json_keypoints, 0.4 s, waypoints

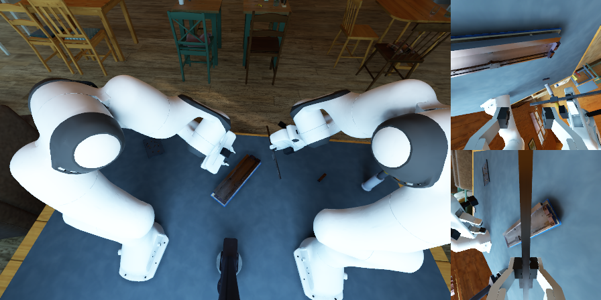R 474 -173 176, -1 73 -69, 29 -66 -69, 9. L 404 32 164, 0 -67 -74, 85 -39 36, 42. Camera -87 7 904, 58 5 -81, 9 -100 0
{"right": {"points": [474.7, -259.7, 258.6, 469.8, -163.2, 186.1, 478.3, -182.0, 166.1]}, "left": {"points": [403.8, 113.4, 253.0, 430.5, 20.3, 175.7, 377.8, 44.7, 153.1]}}

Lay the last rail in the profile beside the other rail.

{"right": {"points": [499.2, -242.9, 269.0, 494.6, -124.4, 248.1, 503.2, -128.9, 230.6]}, "left": {"points": [442.6, 173.7, 254.7, 469.1, 55.6, 227.9, 415.6, 66.8, 198.1]}}
